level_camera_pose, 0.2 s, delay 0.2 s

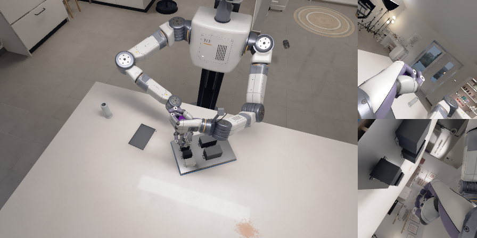R 25 879 436, -32 27 -91, 94 3 -33, 0, tips 18 41 106, 19 54 107, 7 44 67, -10 42 59, -22 41 54. L -21 657 490, -68 -1 73, 72 15 68, 0, tips 36 -65 102, 20 -36 70, 5 -35 70, -9 -29 68, -21 -28 67. Base. Camera 1784, 2 83 56, 100 -2 0
R506720359468527409594503467000t500500500i500500500m500500500r500500500l500500500 L495664373432499573572515568000t500500500i500500500m500500500r500500500l500500500 B500500500

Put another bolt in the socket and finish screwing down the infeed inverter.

R506719359t500501499i500498499 L495664373431500573572515568000t498496498i501493486m500492486r498487482l498488479
